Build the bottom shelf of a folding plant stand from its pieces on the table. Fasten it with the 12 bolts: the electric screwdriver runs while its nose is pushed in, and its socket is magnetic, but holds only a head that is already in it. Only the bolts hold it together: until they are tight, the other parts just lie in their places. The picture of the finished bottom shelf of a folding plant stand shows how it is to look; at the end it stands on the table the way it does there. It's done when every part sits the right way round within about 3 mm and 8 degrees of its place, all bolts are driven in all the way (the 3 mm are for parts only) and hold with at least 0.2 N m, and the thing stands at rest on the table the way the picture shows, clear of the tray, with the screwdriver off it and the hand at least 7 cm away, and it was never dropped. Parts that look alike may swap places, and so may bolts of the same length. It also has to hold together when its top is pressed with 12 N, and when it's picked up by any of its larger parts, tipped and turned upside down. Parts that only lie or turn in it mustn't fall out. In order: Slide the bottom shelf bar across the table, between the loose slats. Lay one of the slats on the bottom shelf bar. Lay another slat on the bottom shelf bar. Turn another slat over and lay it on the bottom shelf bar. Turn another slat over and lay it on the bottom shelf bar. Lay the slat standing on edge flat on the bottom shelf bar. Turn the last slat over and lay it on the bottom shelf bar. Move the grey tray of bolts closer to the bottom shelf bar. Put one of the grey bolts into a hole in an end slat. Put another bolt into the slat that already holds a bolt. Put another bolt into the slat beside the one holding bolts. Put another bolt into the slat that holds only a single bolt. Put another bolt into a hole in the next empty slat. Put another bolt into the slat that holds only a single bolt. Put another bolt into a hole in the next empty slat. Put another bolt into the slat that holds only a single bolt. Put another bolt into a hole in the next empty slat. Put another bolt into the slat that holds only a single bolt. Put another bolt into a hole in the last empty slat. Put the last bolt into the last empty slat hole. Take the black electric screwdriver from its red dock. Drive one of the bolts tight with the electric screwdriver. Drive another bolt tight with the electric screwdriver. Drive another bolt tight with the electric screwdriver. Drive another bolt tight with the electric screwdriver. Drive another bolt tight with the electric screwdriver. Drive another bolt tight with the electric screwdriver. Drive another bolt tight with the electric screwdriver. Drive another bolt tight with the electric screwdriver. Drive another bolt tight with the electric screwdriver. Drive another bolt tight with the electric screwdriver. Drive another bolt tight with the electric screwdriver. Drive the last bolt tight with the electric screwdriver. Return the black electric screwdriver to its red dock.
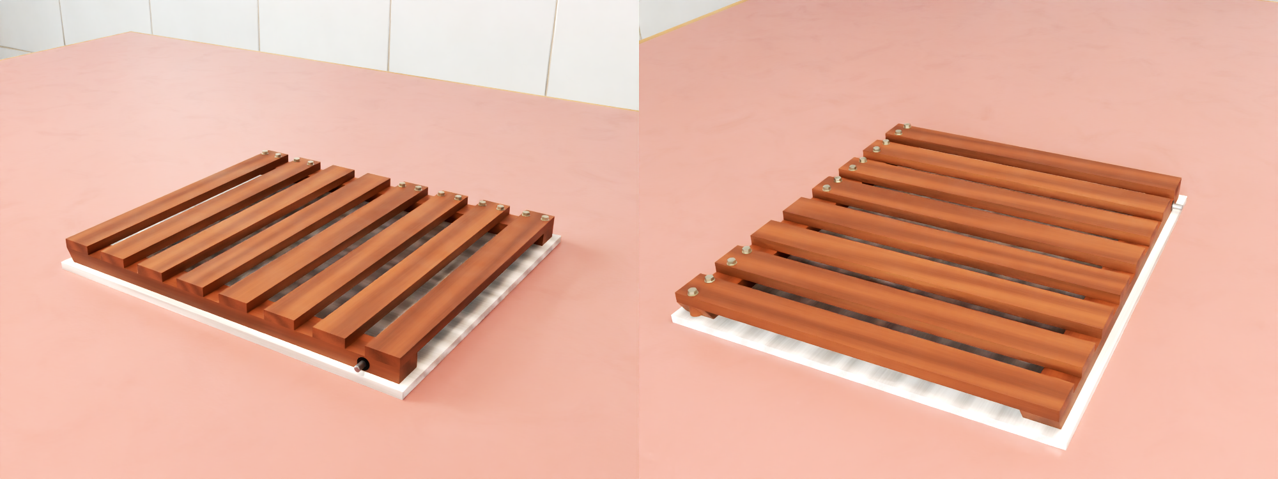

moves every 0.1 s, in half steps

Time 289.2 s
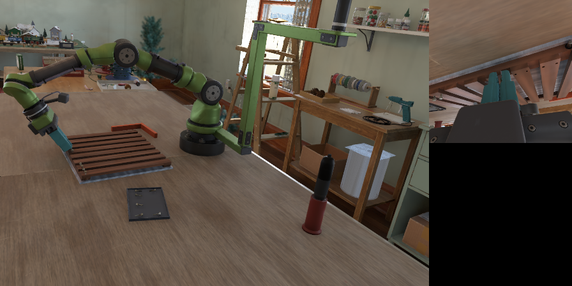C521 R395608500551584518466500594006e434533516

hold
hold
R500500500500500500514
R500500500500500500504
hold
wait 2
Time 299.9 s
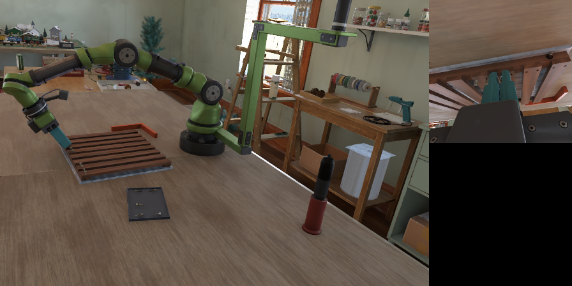C521 R393607504545584528446501584006e434533516

R500504500
R500502500
hold
hold
hold
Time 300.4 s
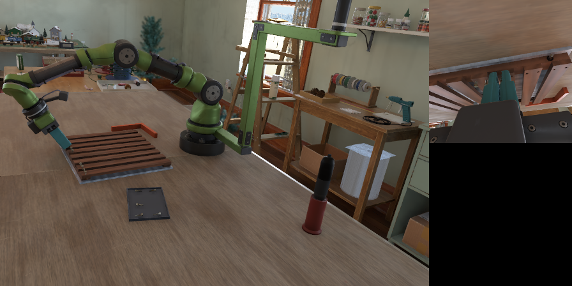C521 R392608504546584528446501584006e434533516

hold
hold
hold
hold
hold
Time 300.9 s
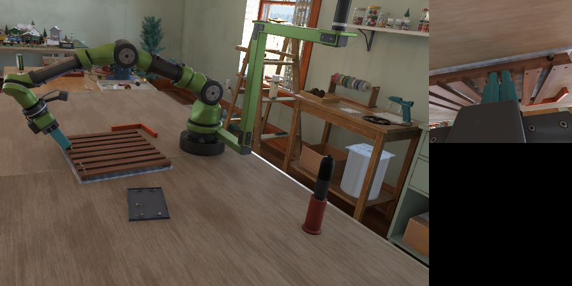C521 R392608504546584528446501584006e434533516

hold
hold
R500500500500500500514
R500500500500500500504
hold
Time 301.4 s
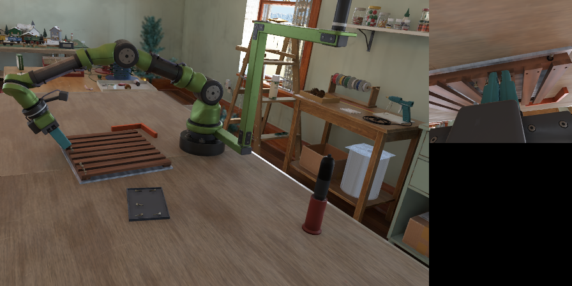C521 R392608504546584528446501584006e434533516

hold
hold
hold
hold
hold
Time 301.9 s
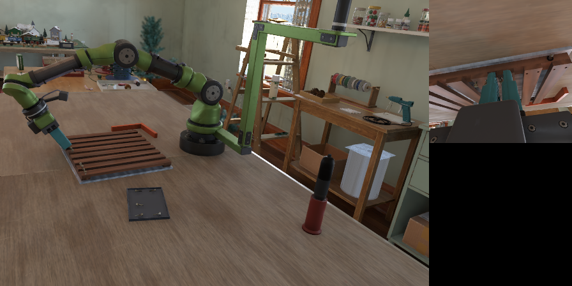C521 R392608504546584528446501584010e434533516

R499490499
R496466496500498500500
R507454480492488497500
R532462455475466490500
R556478433461446484505
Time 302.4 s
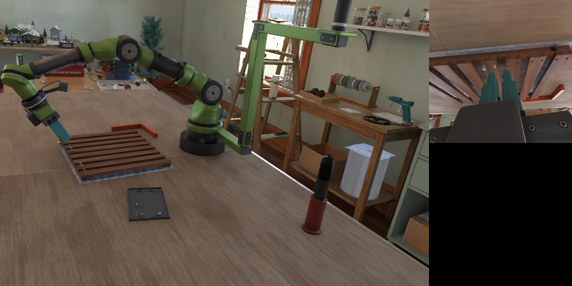C521 R395600499545585527437509577010e437528516

R569492424456438481500
R573500423451434479500
R576500423451432479497
R577500424451432479500
R577500424449432479500
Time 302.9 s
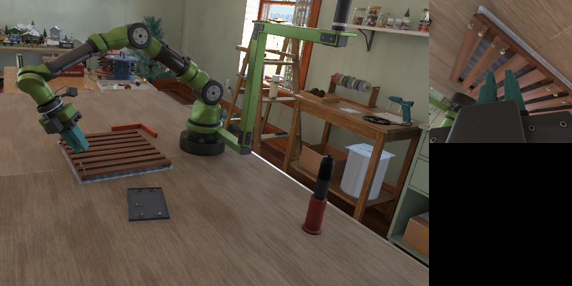C521 R416599479548586517412546514015e442520515

R577500424447432478507
R579498426447430478500
R581498429447430478500
R580500430446432476500
R578502432447432475500
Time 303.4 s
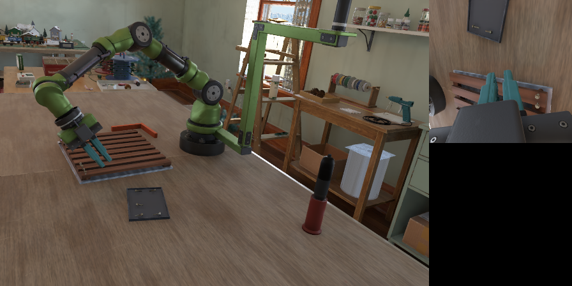C521 R438599460558581511441551437012e443521513

R577500433445434475500
R577500436445434475500
R574502436445436475500
R569510440449442473500
R555526450457454477500
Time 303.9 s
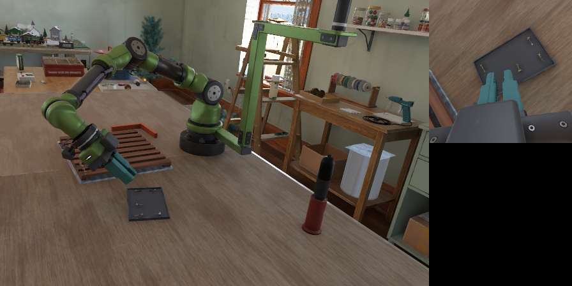C521 R458600442571570512502515401012e441533504

R538536465468468483500
R519540483483484491500
R505532493
R499516499499500501500
hold
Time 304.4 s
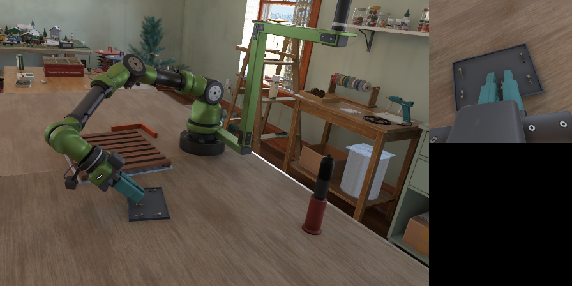C521 R464608437574565513518499402012e442543499

R499500501
hold
hold
hold
hold
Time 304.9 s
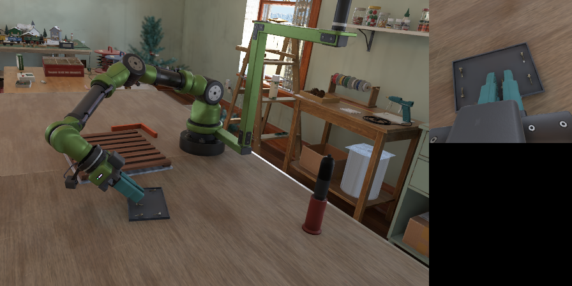C521 R464608438574566513518499402012e441542500

hold
hold
R500502500
R499508501
R499514501
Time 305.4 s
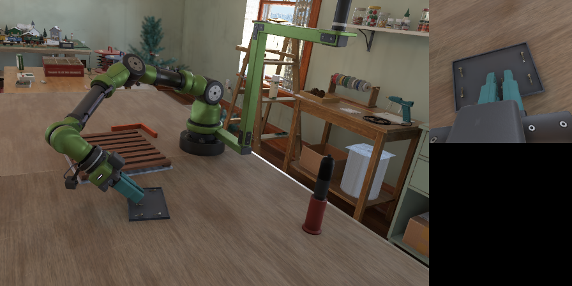C521 R463609438574566513518499402012e441543500

R499516501
R500514500500502500500
R501510499
R500508500
hold
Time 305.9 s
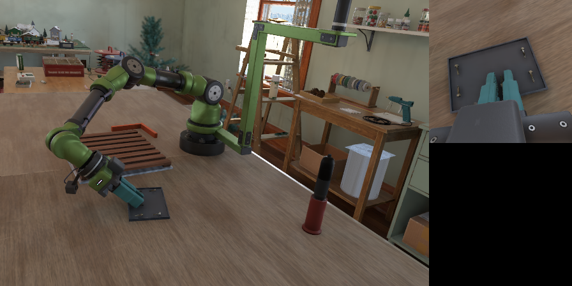C521 R463612438574566512517499401012e441544499

R500502500500500500488
hold
hold
hold
hold
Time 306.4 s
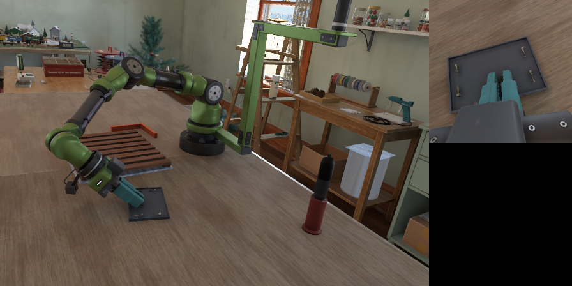C521 R463612438574566512517500401007e441544499

hold
hold
hold
hold
hold
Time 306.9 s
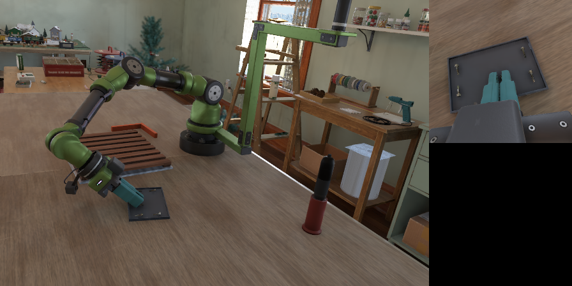C521 R463612438574566513517500401006e441544499

hold
Re506494495
R500498500
R499478501501502501500
R491458508508508503500
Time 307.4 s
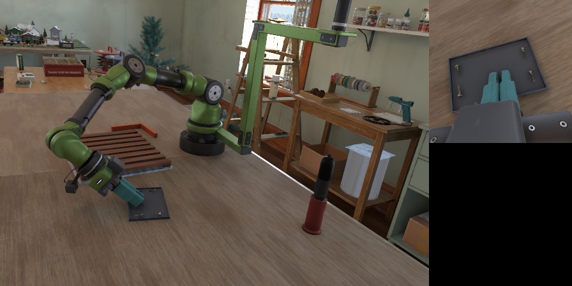C521 R463610438574566512516500401006e442542499

R469456528522524510500
R448466550538542515500
R433478560547554519500
R430486563551558521500
R430492566553560520500
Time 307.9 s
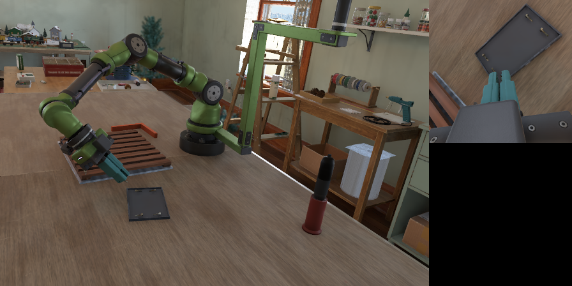C521 R449602450568573508475533409006e441528509

R429492567552562518500
R429494567550562517500
R430494566550562517500
R429494567550564517500
R429492567550564517500
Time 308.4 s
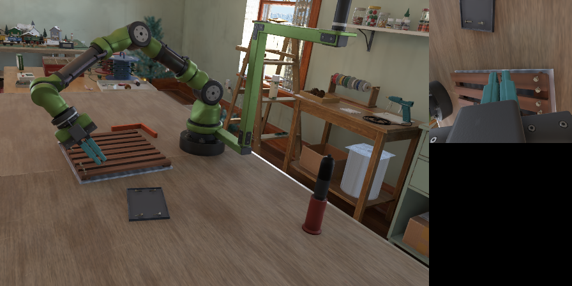C521 R431601466560580507430556455006e442519516

R430494566550566514500
R430496566550566514500
R429496567550566514500
R429494567547566514500
R430494566547566514500
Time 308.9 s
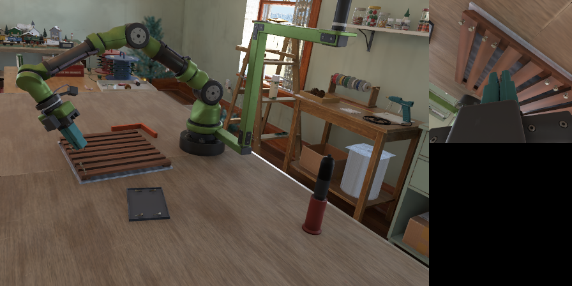C521 R410599486553584511420545539006e440520518

R429494567549566512500
R429494567549566512500
R432498565546564512500
R441510557539554510500
R454524545531542507500
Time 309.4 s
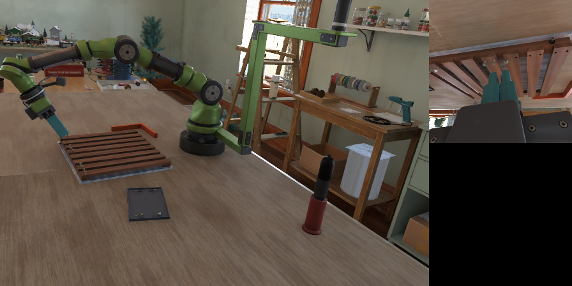C521 R391598503551585517456509590006e433532519

R475532526518524505500
R491532508507510502500
R497520500
hold
R500500500
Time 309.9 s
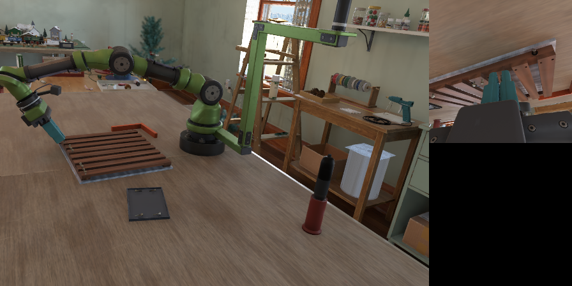C521 R387604507551584518467500594006e430539519

hold
hold
hold
hold
hold
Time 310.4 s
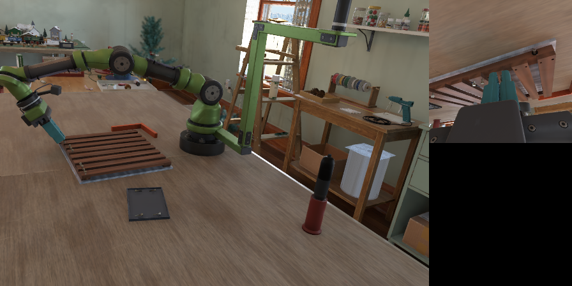C521 R387604507551584518467500594006e430539520

hold
hold
hold
R504502502
R511504506
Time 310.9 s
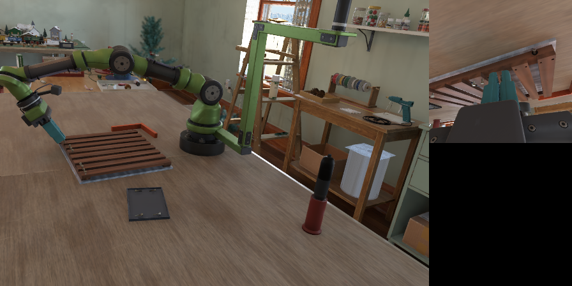C521 R388605507551584518467500594006e431538520

R512506508
R511506506
R507506502
R503506500
R501508501
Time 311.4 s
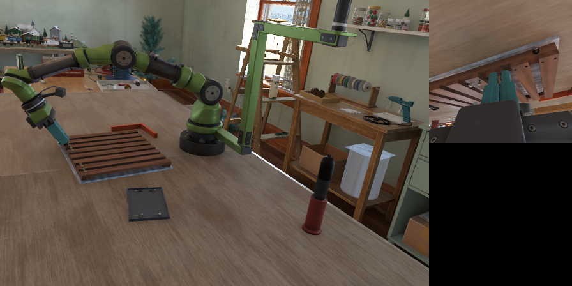C521 R390606508551584518467500594006e432535520

R499508501
R500506500
R500504500
R500504500
hold
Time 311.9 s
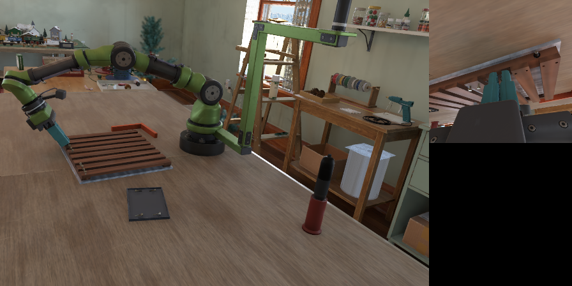C521 R390608508551584518467500594006e432536520

hold
hold
hold
hold
hold
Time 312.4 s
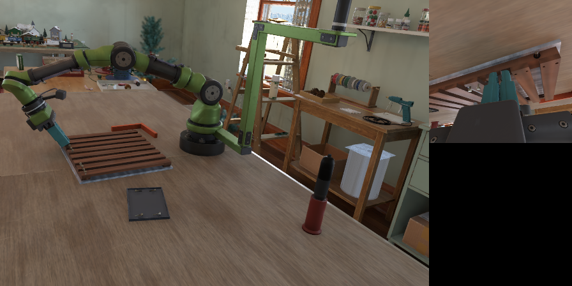C521 R390608508551584518467500594006e432536520

hold
hold
hold
hold
hold
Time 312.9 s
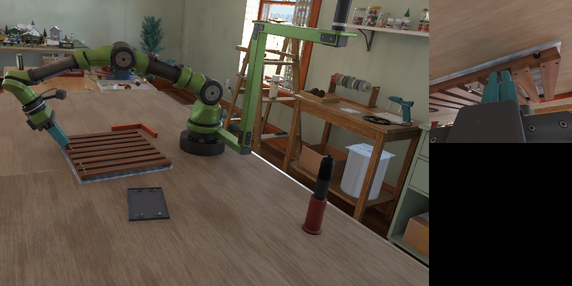C521 R390608508551584518467500594006e432536520

hold
hold
hold
hold
hold
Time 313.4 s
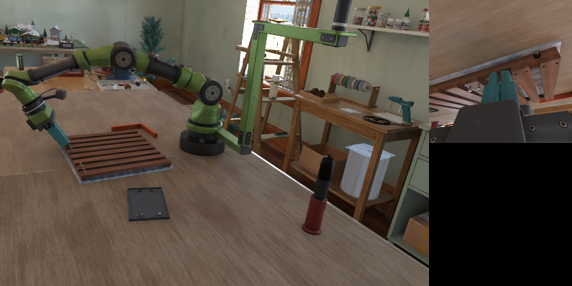C521 R390608508551584518467500594006e432536520

hold
hold
hold
hold
hold
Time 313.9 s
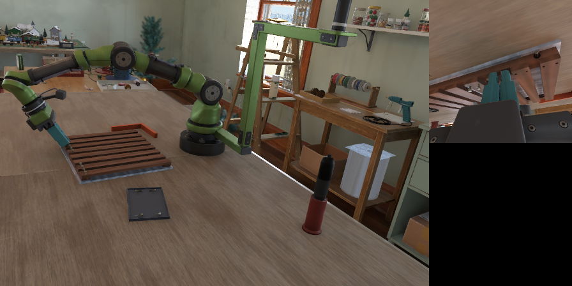C521 R390608508551584518467500594006e432536520

hold
hold
hold
hold
hold
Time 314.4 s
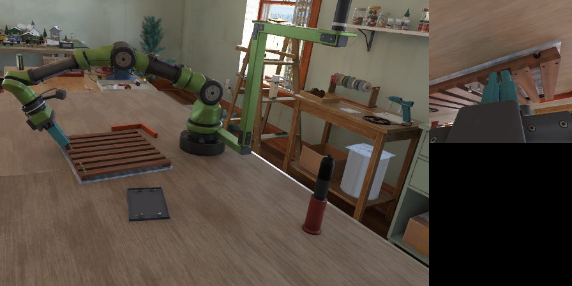C521 R390608508551584518467500594006e432536520

hold
hold
hold
hold
hold
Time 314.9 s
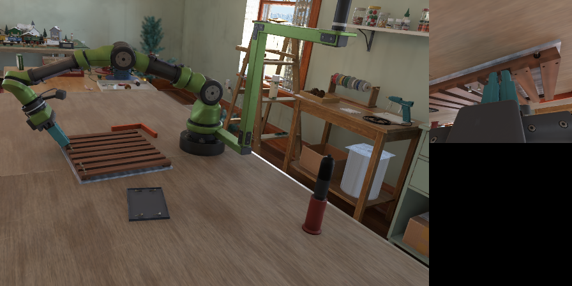C521 R390608508551584518467500594006e432536520

hold
hold
hold
hold
hold
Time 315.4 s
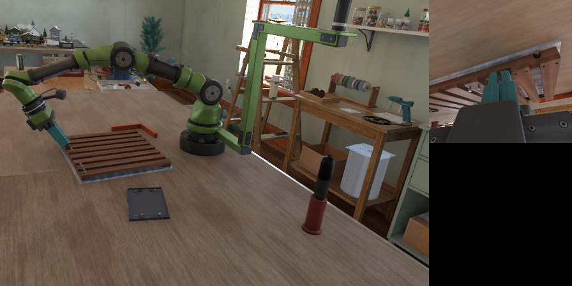C521 R390608508551584518467500594006e432536520

hold
hold
hold
hold
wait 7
R500500500500500500514
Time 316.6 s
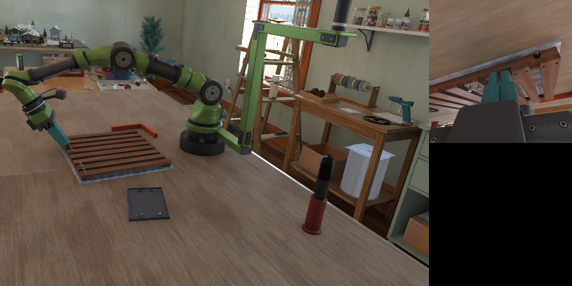C521 R390608508551584518467500594006e432536520

R500500500500500500504
hold
hold
hold
hold
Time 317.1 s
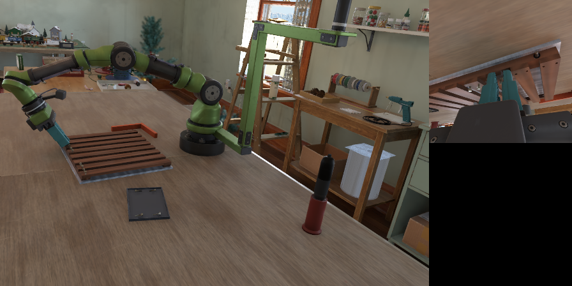C521 R390608508551584518467500594010e432536520

hold
hold
R499490499
R496468496
R502454490507510502500
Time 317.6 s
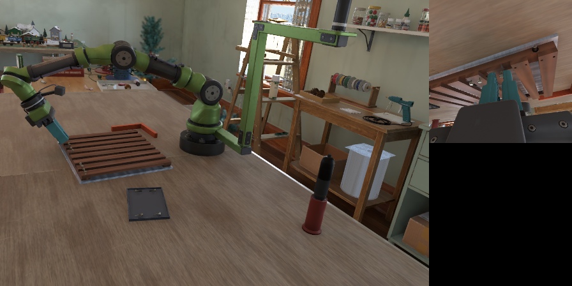C521 R390603507551584518468499595010e432535520

R524460476520536507500
R544474462533560510505
R556488457541572509500
R562498455543576509500
R566502454545576508500
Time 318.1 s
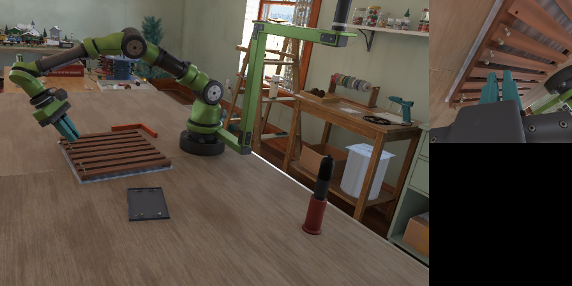C521 R403599497553583515527466590014e441525513

R567502452546576506505
R567500452548576505497
R569500451549574504500
R569500451549572504500
R569500448552572504500
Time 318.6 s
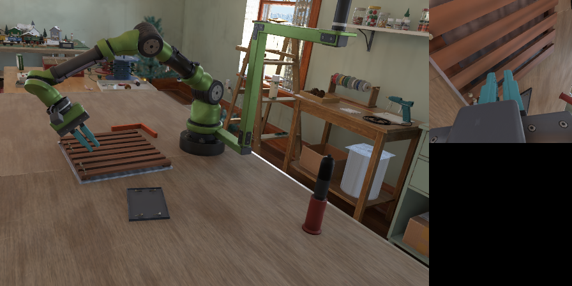C521 R422599484559580513574440530012e454520501

R569498448555572501500
R571498447558570501500
R571498447558568501500e558518448
R571498444559566503500
R569500442562564503500
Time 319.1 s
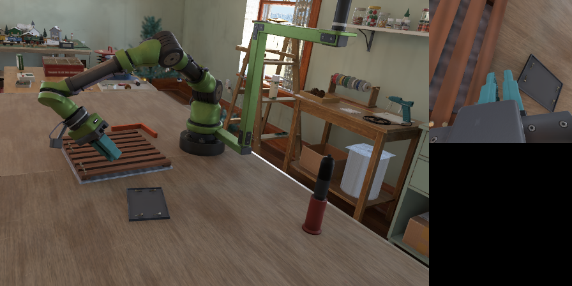C521 R440599471565574515572446456012e469524487

R566502442564562502500
R564504442564560502500
R561510445562554503500e533534470
R552524453555546504500e518530481
R536534465541534503500
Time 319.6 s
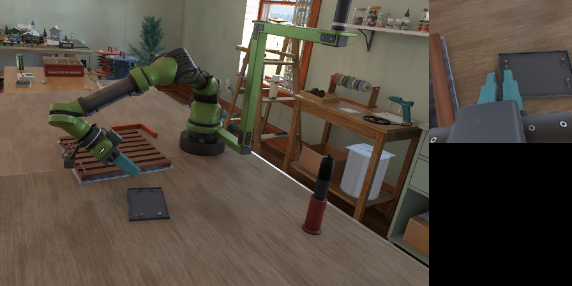C521 R458602456572566521533494406012e479533479

R518538481520516501500
R506532495506506500500
R503518500
hold
hold
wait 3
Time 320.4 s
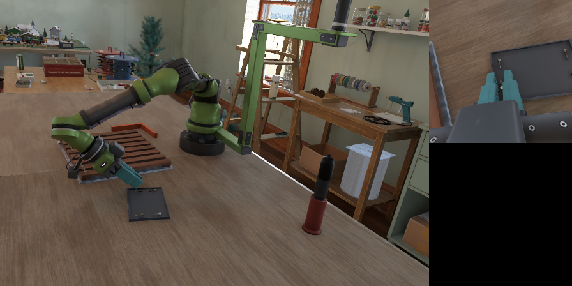C521 R459608454573566521528499404012e480538476

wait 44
R500504500
R500510500
R500514500
R499512499
R499508499
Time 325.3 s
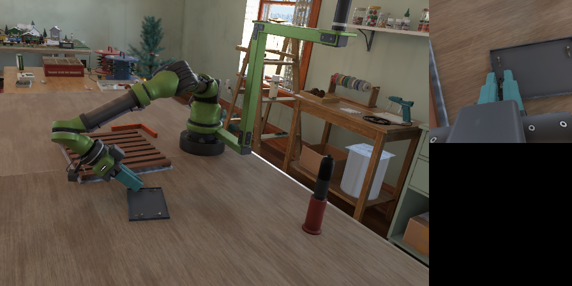C521 R459610454573566521528499404012e480540476

R500504497
R503502494
R503500492
R502500493
R502500496
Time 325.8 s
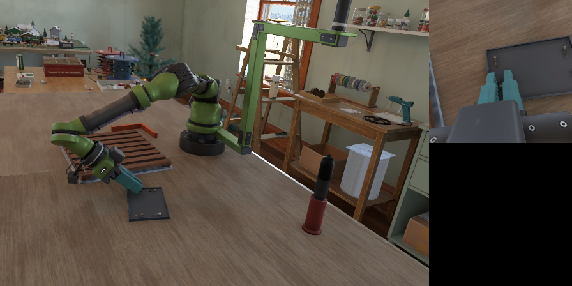C521 R460611453573566521528499404012e480541476

R500496497
R500488497
R500482500500494500500
R500482503500486500500
R498480504500480500500
